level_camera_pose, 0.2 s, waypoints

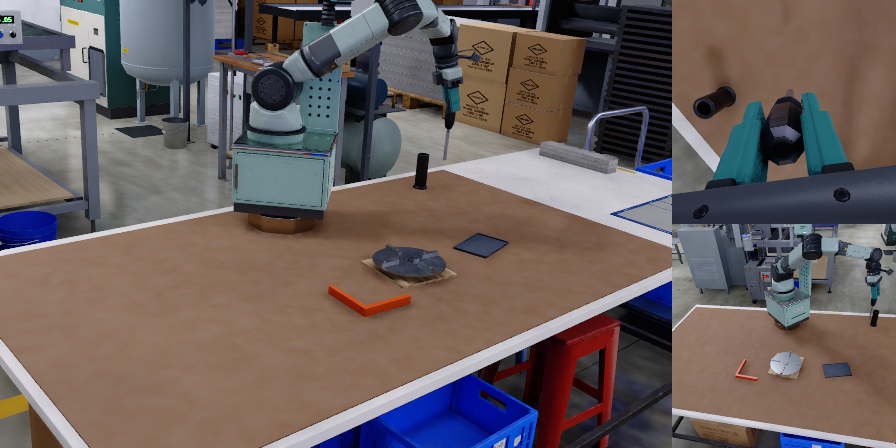R 383 431 2261, 26 96 7, 26 0 -97, 29. Camera 739, 2 35 94, 100 -7 0
R596608815526596507526500403029

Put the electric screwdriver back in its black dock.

R593608828525596510538500407000
